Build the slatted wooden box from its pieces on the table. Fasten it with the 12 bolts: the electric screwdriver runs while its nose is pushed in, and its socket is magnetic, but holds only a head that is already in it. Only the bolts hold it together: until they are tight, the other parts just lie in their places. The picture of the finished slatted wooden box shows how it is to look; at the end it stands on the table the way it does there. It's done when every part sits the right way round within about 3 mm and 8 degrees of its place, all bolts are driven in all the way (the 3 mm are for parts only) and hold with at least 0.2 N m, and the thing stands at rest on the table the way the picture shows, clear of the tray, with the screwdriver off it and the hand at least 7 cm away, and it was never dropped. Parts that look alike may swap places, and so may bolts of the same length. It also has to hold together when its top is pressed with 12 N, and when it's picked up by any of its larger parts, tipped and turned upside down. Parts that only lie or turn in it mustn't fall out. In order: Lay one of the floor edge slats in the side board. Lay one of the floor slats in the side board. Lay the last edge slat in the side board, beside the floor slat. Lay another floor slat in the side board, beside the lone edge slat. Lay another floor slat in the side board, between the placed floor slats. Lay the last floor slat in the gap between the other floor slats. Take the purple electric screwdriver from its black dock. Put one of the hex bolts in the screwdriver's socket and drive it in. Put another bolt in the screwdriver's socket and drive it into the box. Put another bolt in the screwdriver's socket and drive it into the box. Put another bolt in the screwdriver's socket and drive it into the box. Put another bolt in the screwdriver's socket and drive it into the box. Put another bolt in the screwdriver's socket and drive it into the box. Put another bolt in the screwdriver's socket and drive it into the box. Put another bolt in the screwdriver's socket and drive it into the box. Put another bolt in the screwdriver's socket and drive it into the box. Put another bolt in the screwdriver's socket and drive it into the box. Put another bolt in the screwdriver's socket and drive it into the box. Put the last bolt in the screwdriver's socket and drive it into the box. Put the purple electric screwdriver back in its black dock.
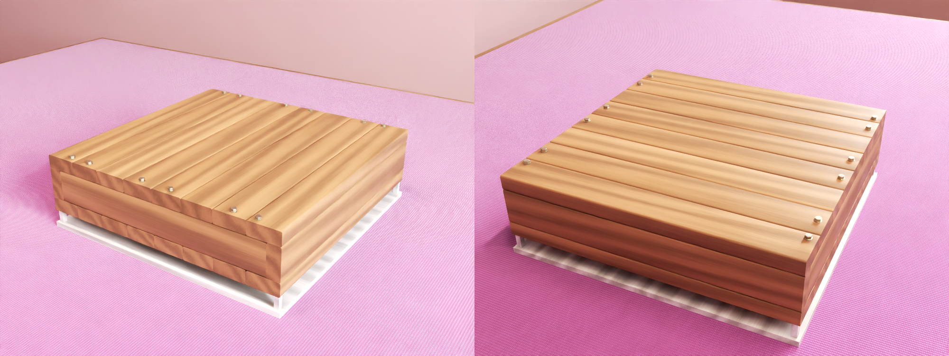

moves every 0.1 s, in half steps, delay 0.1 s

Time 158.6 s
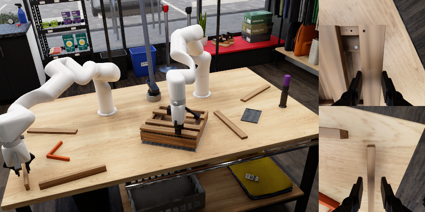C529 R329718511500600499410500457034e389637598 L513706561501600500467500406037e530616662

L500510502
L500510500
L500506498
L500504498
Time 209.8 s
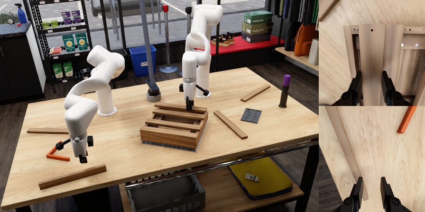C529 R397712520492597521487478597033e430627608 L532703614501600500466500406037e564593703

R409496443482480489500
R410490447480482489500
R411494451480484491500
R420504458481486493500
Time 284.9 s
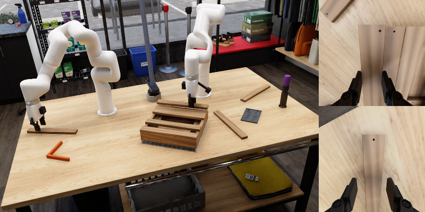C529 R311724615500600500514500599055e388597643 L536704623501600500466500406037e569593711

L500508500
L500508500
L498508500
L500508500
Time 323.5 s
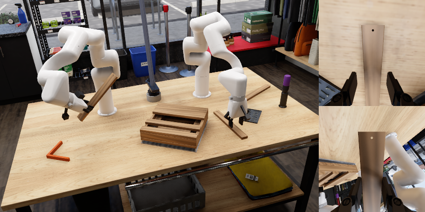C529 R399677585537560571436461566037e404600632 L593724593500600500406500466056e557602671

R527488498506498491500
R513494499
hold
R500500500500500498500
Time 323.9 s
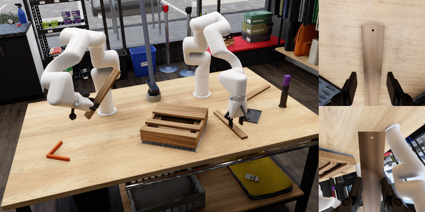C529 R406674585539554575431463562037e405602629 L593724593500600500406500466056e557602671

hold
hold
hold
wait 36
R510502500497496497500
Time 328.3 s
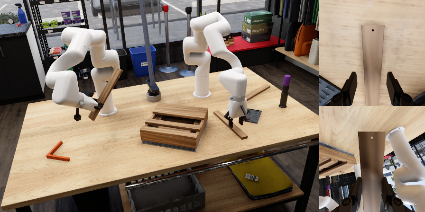C529 R412675584536558573424473559037e406601631 L593724593500600500406500466056e557602671

R587518489464470479500
R595520490461466476500
R593520490461466476500
R587518489462466478500
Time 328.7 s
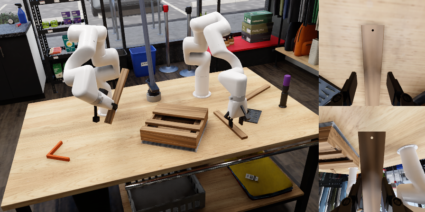C529 R431679582531570564410500543037e408598638 L593724593500600500406500466056e557602671

R592518488464462481500
R591520490465460483500
R591520490465460483500
R585520488466460486500
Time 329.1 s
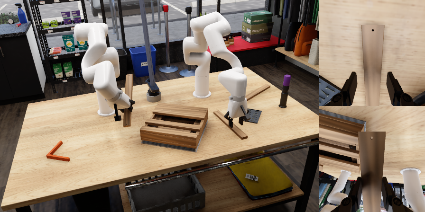C529 R450683580525581552403520514037e410596643 L593724593500600501406500466056e557602671

R585518488466458488500
R591520490468456488500
R593522492467454490500
R591522490471454493500
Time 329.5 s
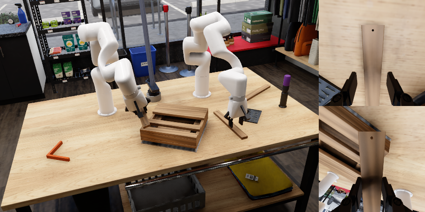C529 R468687577519590539407529478037e413596645 L593723593500600501406500466056e557602671

R595516484470454495500
R592516479472454497500
R592516479472450497500
R590520485473450500500
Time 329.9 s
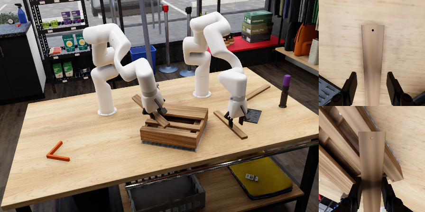C529 R487691574511596525421524443037e420598642 L593723593500600500406500466056e557602671

R588520487473450502500e550522490
R588522487475450502500
R590522485476450504500
R576526486478458505500
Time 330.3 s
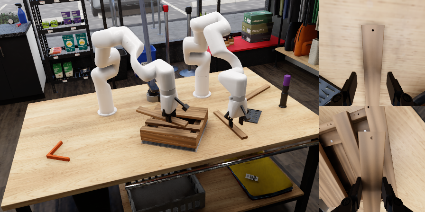C529 R505695572504599510448511416037e430603639 L593723593500600500406500466056e557602671

R562530493483468504500
R536534496489482503500
R515532498496492501500
R503518497
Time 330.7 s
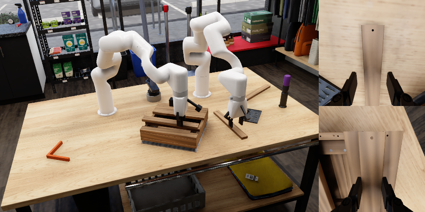C529 R517701570500600500466500406037e438609636 L593723593500600500406500466056e557602671

R497508497500500500500
hold
hold
hold
R500498500
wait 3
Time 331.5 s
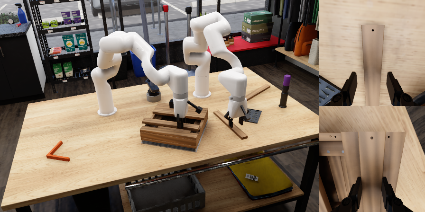C529 R516703570500600500466500406037e439609636 L593723593500600500406500466056e557602671

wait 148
R500502500
R500506500
R500508500
R498508500
R498508500
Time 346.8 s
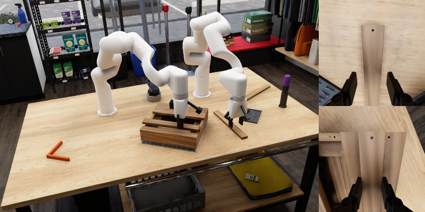C529 R517704570500600500466500406037e439609636 L593723593500600500406500466056e557602671

R498510500
R498508500
R498506500
R498506500
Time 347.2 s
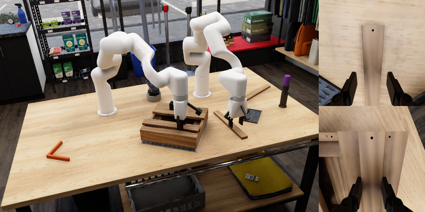C529 R516706570500600500466500406037e439610635 L593723593500600500406500466056e557602671

R500508500
R500508500
R502506500
R502504500
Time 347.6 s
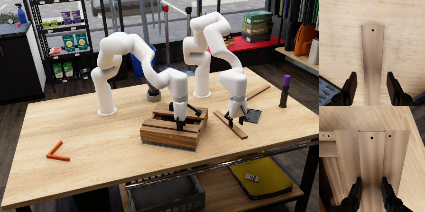C529 R516707570500600500466500406037e440610635 L593723593500600500406500466056e557602671

R500504500
R500502500
R500504502
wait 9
R501502502
R502498500
R502496500
hold
R502500500
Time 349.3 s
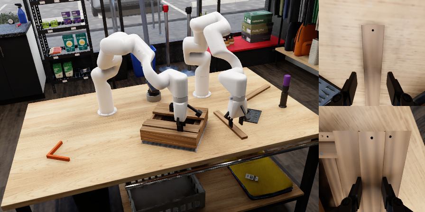C529 R516708570500600500466500406037e440610635 L593723593500600500406500466056e557602671

R502502500
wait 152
R500502500500500500515
R500502500500500500508
hold
hold
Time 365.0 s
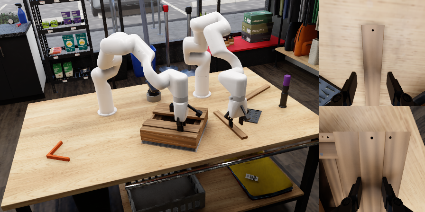C529 R516708570500600500466500406037e440611635 L593723593500600500406500466056e557602671

R500502500
hold
R500498498 L500502500500500500503
R500488498 L498510500500500500503
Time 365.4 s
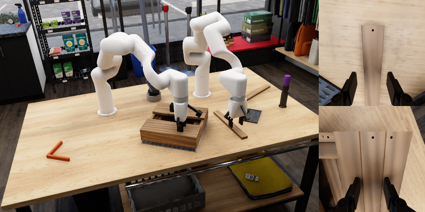C529 R517708570500600500466500406045e440611635 L593723593500600500406500466056e557602671

R500474498 L496518501500500500491
R501454496 L496522499
R500444498 L500518498
R500442500 L500510498
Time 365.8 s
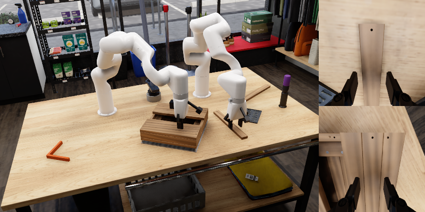C529 R517702570500600500466500406045e439609635 L592727593500600501406500466049e557603669

R500446502 L502504500
R500460500
R500472500 L501504502
hold
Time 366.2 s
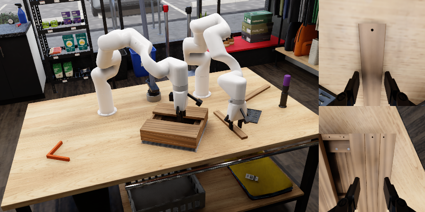C529 R517692570501600500466500406045e437607637 L593728593500600500406500466048e557604668

R500496500 L500502500
hold
L499500498500500500460
L500500498500500500460
L500500500500500500460
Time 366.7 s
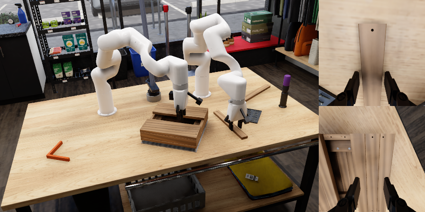C529 R517691570500600500466500406045e436607637 L593728593500600500406500466048e557604667

hold
L500500500500500500460
hold
hold
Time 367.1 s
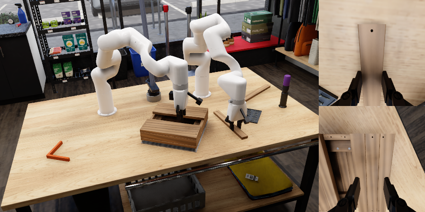C529 R517691570500600500466500406045e437607637 L593728593500600500406500466037e557604667

hold
hold
hold
hold
hold
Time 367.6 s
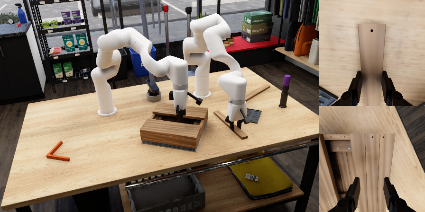C529 R517691570500600500466500406045e437607637 L593728592500600501406500466037e557604667

hold
hold
hold
hold
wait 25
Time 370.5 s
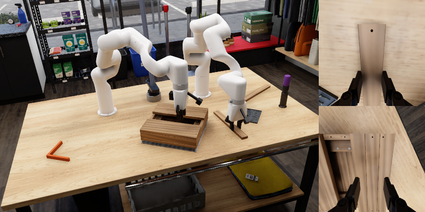C529 R517691570500600500466500406045e437607637 L593728592500600500406500466037e557604667

hold
hold
hold
hold
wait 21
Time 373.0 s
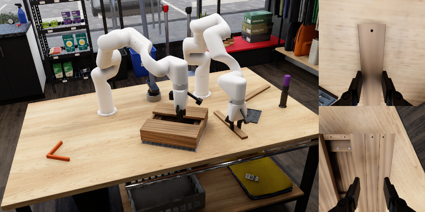C529 R517691570500600500466500406045e437607637 L593728592500600500406500466037e557604667

hold
hold
hold
hold
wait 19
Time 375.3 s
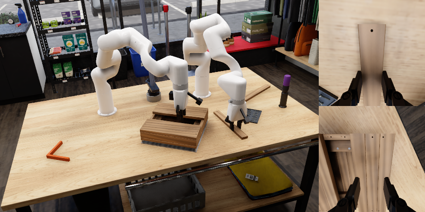C529 R517691570500600500466500406045e437607637 L593728592500600500406500466037e557604667

hold
hold
hold
hold
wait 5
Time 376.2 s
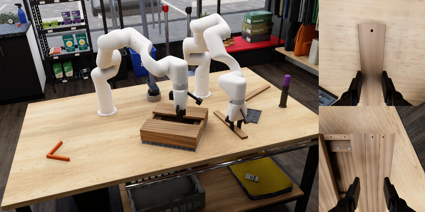C529 R517691570500600500466500406045e437607637 L593728592500600500406500466037e557604667

hold
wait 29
R498498500 L500498500
R487492495 L500486500
R472484487 L498472500
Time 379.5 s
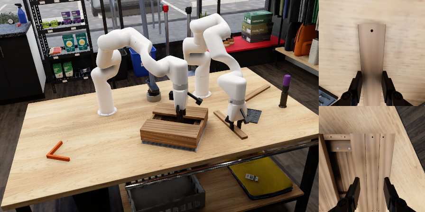C529 R516691570500600500466500406045e436607637 L593728593500600500406500466037e557604667

R454472476 L498454501
R439464473 L494444507505500503500
R424456467 L485434513514500512500
R412454464 L472428522522500518500
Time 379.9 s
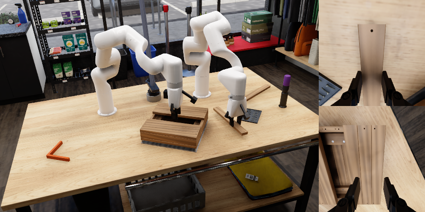C529 R508686566500600500466500406045e432604638 L592720593500600501406500466037e558601673

R417454467 L460426536531500526500
R429454472 L454424544537500532500
R448464479 L449422549542500537500
R466478486 L447426549542500537500
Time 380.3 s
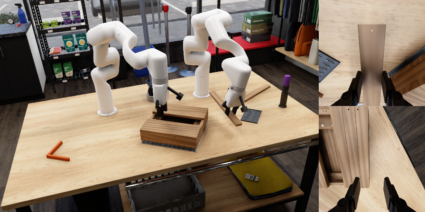C529 R491676559501600500466500406045e424600641 L585705600483597520407491465037e560599677

R483492494 L446424551542500537500
R493494496 L446424553542500537500
L446424553542500537500
L445426548542500537500e501520461
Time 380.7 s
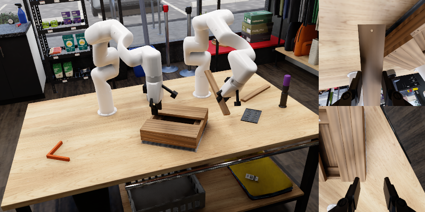C529 R486673557501600500466500406045e422599641 L574690610461581545411479461037e561600673

L451432541539500534500
L459444533532500529500
L473458524523500522500
L482472516517502516500
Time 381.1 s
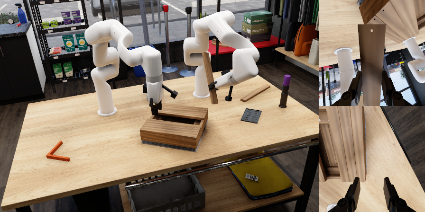C529 R486673557500600500466500406045e422599641 L564676619446557562416471454037e562603668

L492486508510500509500
hold
hold
hold
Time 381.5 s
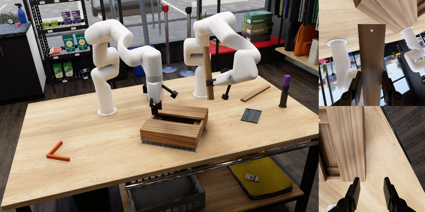C529 R486673557500600500466500406045e422599641 L562672621442548566418468452037e563604666

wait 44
L498498500498502501500
L490494498493506504500
L481488495484510506500
L469484492475516508500
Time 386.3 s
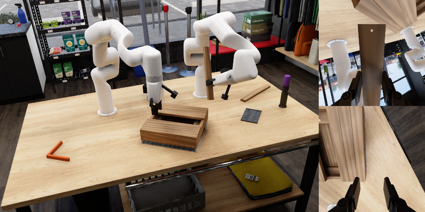C529 R486673557500600500466500406045e422599641 L561672621443549566418466454037e562604667

L461478490467522510500
L453474490460526513500
L451474490455530514500
L451476488455530514500
